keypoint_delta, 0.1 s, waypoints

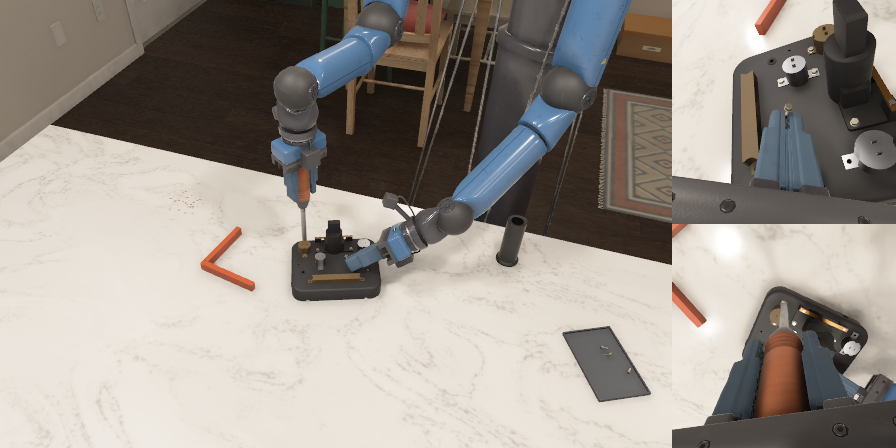R -71 731 900, 0 100 -1, 79 0 62, 32. L 34 865 827, -86 51 -6, 18 42 89, 2. Base. Camera 1674, 0 68 74, 100 0 0

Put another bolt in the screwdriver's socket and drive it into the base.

R505486496525500519475500480 L499494496501501494503504502 B501500499
